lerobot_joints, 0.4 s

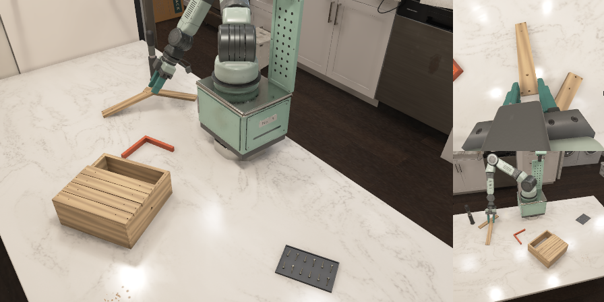R joints 127 61 41 127 -19 -1 -71, 108 -425 84, 55 -15 -82, -27 -96 0, 38. Camera 762 914 913, -48 -62 -62, -79 61 0
{"j1.pos": 127.3, "j2.pos": 60.7, "j3.pos": 40.6, "j4.pos": 126.6, "j5.pos": -18.5, "j6.pos": -0.6, "j7.pos": -70.6, "grip.pos": 40}

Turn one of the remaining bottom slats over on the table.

{"j1.pos": 108.7, "j2.pos": 39.0, "j3.pos": 30.2, "j4.pos": 126.7, "j5.pos": -11.0, "j6.pos": 12.8, "j7.pos": -59.6, "grip.pos": 38}
